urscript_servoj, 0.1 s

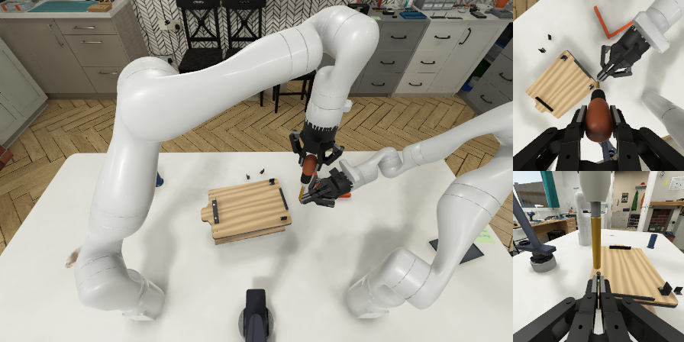R joints -45 63 -39 115 -32 63 147, 337 -173 922, -32 92 -21, 94 33 0, 2. L joints 55 35 -13 50 8 96 -36, 326 -148 1119, 0 0 -100, -49 -87 0, 34. Camera -84 -1 1581, 63 -1 -77, -1 -100 0
servoj([-0.7882, 1.0969, -0.6720, 2.0022, -0.5504, 1.0987, 2.5600]) # right
rq_move(250) # right
servoj([0.9642, 0.6028, -0.2262, 0.8717, 0.1313, 1.6778, -0.6283]) # left
rq_move(154) # left

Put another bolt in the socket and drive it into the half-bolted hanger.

rq_move(255) # right
servoj([0.9682, 0.6122, -0.2166, 0.8661, 0.1276, 1.6724, -0.6633]) # left
rq_move(254) # left
